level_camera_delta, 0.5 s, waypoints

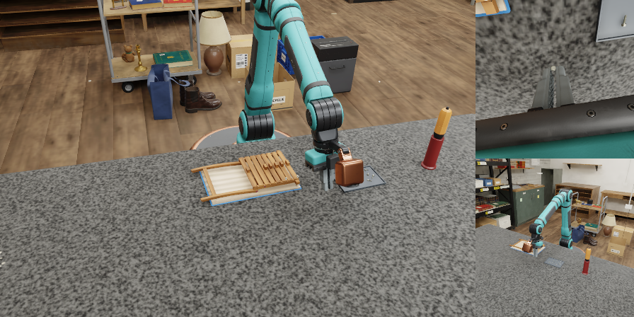R 264 795 969, 13 98 -14, 91 -6 40, 6. Base. Camera 855, 0 58 81, 100 0 0

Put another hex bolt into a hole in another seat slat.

R391490513566509531494 B500500500
